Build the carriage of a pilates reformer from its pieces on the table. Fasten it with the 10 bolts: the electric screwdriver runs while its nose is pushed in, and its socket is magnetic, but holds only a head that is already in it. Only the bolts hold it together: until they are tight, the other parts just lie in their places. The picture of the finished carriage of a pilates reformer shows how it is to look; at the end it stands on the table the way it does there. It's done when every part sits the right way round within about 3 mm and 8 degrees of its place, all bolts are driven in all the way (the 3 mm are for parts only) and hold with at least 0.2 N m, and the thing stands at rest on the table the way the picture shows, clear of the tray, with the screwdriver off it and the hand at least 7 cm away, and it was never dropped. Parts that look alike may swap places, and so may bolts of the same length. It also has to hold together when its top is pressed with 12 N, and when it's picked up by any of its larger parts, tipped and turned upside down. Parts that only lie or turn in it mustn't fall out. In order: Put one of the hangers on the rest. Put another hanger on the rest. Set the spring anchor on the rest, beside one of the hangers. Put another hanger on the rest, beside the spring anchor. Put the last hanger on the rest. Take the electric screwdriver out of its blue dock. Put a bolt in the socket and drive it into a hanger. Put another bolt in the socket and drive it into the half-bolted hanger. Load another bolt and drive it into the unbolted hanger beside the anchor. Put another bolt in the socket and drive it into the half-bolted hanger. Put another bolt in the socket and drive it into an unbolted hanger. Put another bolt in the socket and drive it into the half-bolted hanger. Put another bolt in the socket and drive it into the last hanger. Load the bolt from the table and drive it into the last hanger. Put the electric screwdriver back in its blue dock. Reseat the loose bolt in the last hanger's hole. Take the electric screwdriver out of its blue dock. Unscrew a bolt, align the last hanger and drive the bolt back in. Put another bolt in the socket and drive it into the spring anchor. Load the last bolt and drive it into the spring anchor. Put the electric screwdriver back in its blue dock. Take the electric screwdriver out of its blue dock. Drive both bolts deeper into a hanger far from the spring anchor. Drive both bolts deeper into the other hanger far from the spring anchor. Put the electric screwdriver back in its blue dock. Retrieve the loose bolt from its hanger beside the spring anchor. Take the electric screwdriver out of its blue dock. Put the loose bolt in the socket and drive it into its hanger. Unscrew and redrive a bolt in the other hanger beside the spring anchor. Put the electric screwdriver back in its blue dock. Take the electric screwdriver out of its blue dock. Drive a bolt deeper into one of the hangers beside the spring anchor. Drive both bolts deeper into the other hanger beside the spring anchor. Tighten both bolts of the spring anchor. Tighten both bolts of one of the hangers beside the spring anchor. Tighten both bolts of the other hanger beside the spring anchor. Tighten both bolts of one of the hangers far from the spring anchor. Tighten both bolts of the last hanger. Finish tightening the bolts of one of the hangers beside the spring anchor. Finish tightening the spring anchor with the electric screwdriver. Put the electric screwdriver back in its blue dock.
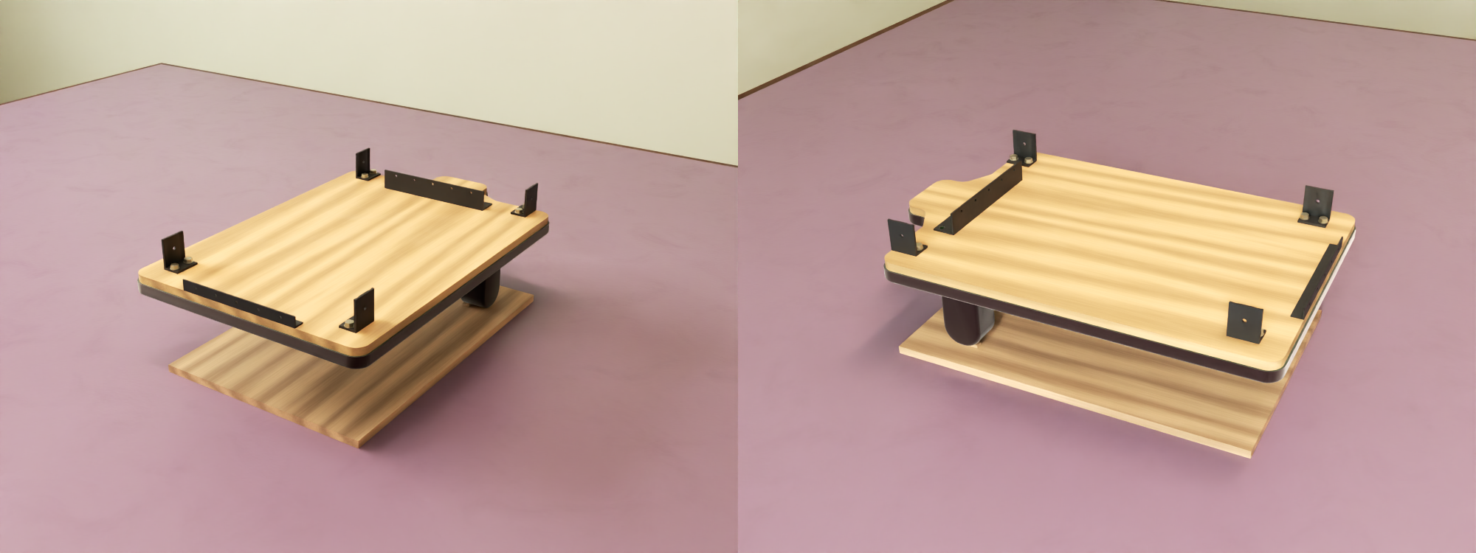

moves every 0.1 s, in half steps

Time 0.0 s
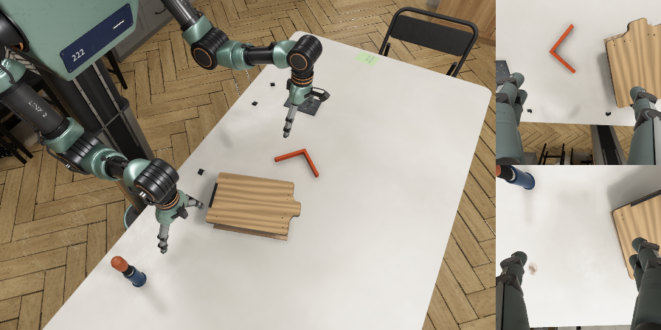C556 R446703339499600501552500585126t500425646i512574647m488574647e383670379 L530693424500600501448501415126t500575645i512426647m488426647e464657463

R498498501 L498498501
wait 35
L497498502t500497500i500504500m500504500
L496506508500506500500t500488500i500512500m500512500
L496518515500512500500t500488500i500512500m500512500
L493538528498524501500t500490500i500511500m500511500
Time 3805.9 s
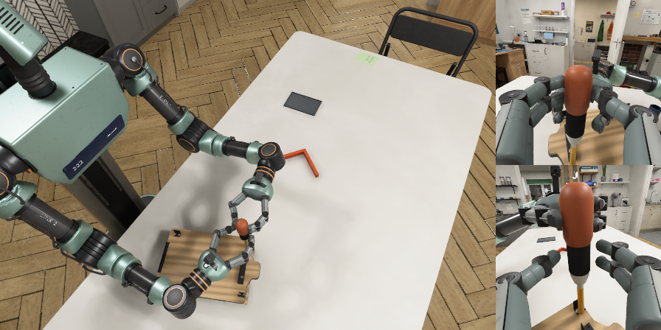C556 R486718338567499575575500433044t500469645i512530647m488530647e378726333 L488707341464502407407499536028t500522644i512478646m488477646e441723434

hold
hold
hold
hold
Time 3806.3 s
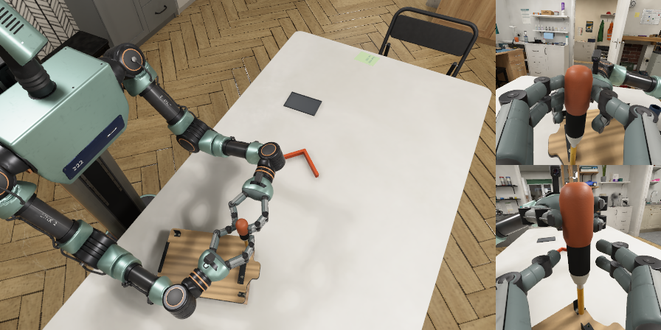C556 R486718338567499575575500433044t500469645i512530647m488530647e378726333 L488707341464502407407499536028t500522644i512478646m488477646e441723434

hold
hold
hold
hold
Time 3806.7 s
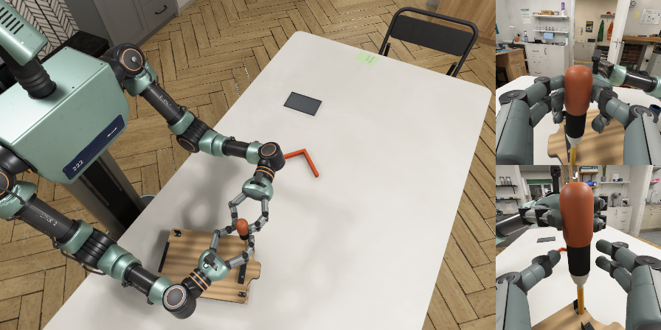C556 R486718338567499575575500433044t500469645i512530647m488530647e378726333 L488707341464502407407499536028t500522644i512478646m488477646e441723434

hold
hold
hold
hold
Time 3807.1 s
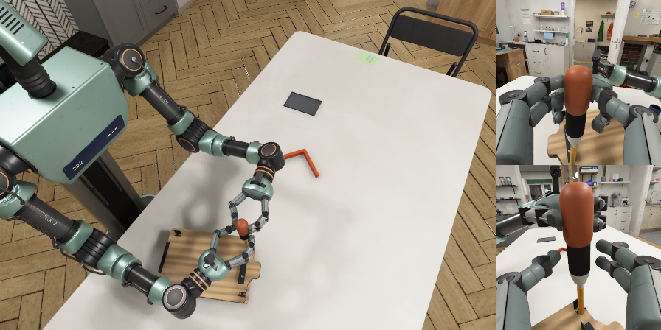C556 R486718338567499575575500433044t500469645i512530647m488530647e378726333 L488707341464502407407499536028t500522644i512478646m488477646e441723434

hold
hold
hold
hold
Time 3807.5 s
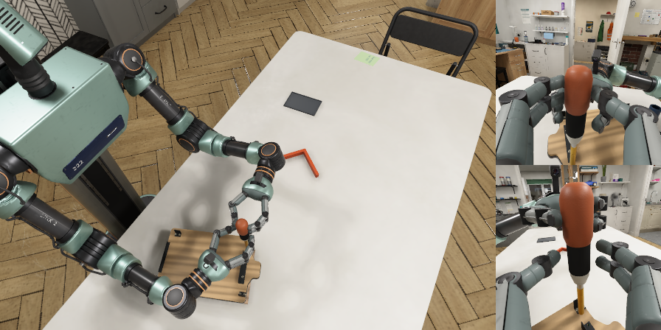C556 R486718338567499575575500433044t500469645i512530647m488530647e378726333 L488707341464502407407499536028t500522644i512478646m488477646e441723434

hold
hold
hold
hold
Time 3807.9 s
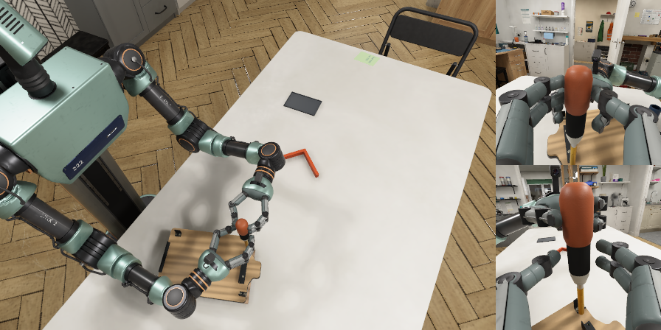C556 R486718338567499575575500433044t500469645i512530647m488530647e378726333 L488707341464502407407499536028t500522644i512478646m488477646e441723434

hold
hold
hold
hold
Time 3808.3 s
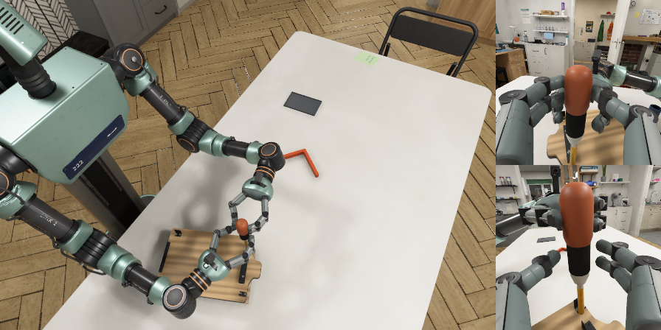C556 R486718338567499575575500433044t500469645i512530647m488530647e378726333 L488707341464502407407499536028t500522644i512478646m488477646e441723434

hold
hold
hold
hold
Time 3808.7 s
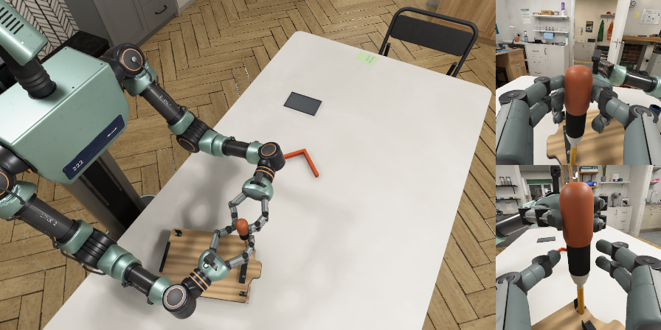C556 R486718338567499575575500433044t500469645i512530647m488530647e378726333 L488707341464502407407499536028t500522644i512478646m488477646e441723434

hold
hold
hold
hold
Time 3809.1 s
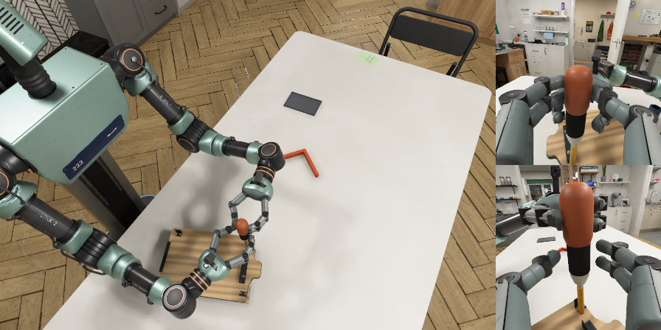C556 R486718338567499575575500433044t500469645i512530647m488530647e378726333 L488707341464502407407499536028t500522644i512478646m488477646e441723434

hold
hold
hold
hold
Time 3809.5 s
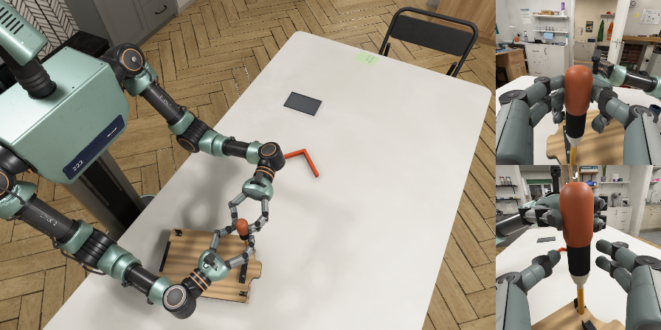C556 R486718338567499575575500433044t500469645i512530647m488530647e378726333 L488707341464502407407499536028t500522644i512478646m488477646e441723434

hold
hold
hold
hold
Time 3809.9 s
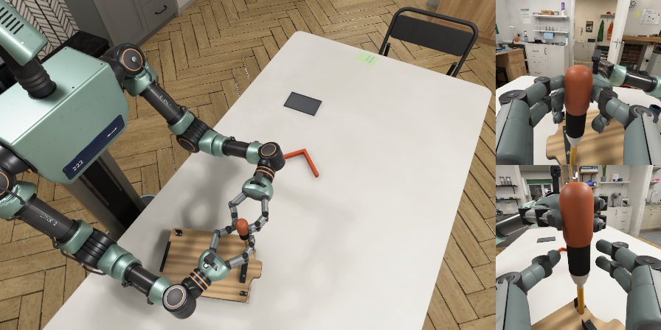C556 R486718338567499575575500433044t500469645i512530647m488530647e378726333 L488707341464502407407499536028t500522644i512478646m488477646e441723434

hold
hold
hold
hold
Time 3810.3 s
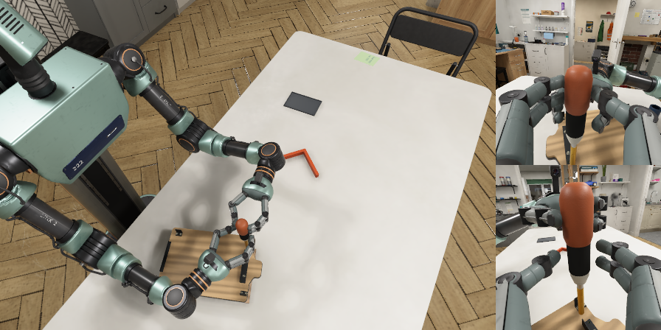C556 R486718338567499575575500433044t500469645i512530647m488530647e378726333 L488707341464502407407499536028t500522644i512478646m488477646e441723434

hold
hold
hold
hold
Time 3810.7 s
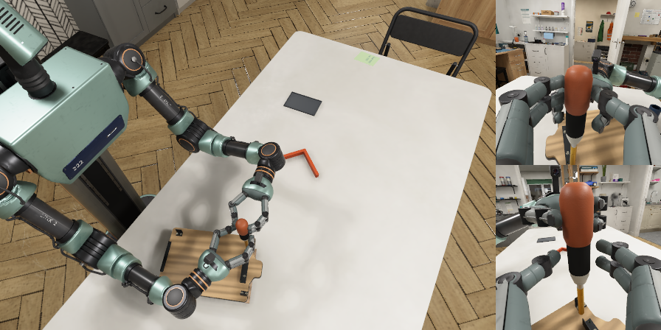C556 R486718338567499575575500433044t500469645i512530647m488530647e378726333 L488707341464502407407499536028t500522644i512478646m488477646e441723434

hold
hold
hold
hold
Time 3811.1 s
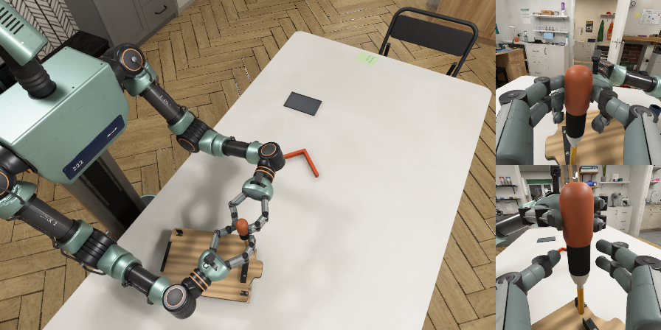C556 R486718338567499575575500433044t500469645i512530647m488530647e378726333 L488707341464502407407499536028t500522644i512478646m488477646e441723434

hold
hold
hold
hold
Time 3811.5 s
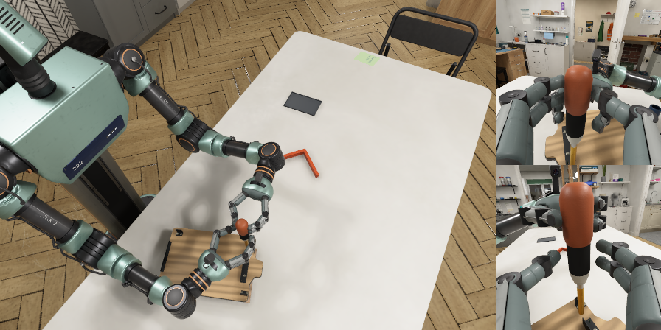C556 R486718338567499575575500433044t500469645i512530647m488530647e378726333 L488707341464502407407499536028t500522644i512478646m488477646e441723434

hold
hold
hold
hold
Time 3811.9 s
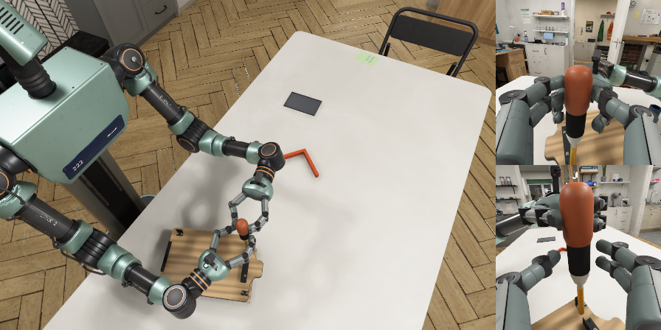C556 R486718338567499575575500433044t500469645i512530647m488530647e378726333 L488707341464502407407499536028t500522644i512478646m488477646e441723434

hold
hold
hold
hold
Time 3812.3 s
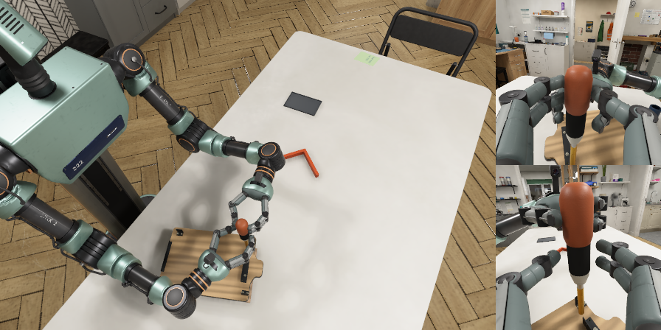C556 R486718338567499575575500433044t500469645i512530647m488530647e378726333 L488707341464502407407499536028t500522644i512478646m488477646e441723434

hold
hold
hold
hold
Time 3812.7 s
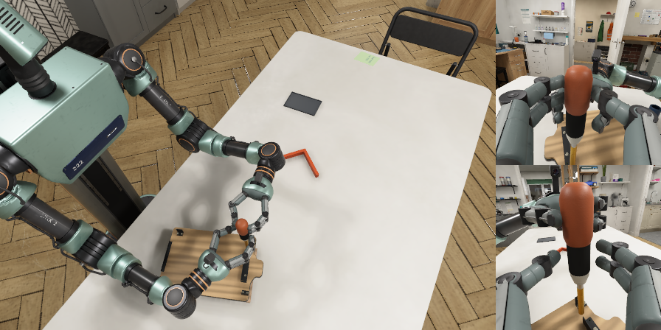C556 R486718338567499575575500433044t500469645i512530647m488530647e378726333 L488707341464502407407499536028t500522644i512478646m488477646e441723434

hold
hold
hold
hold
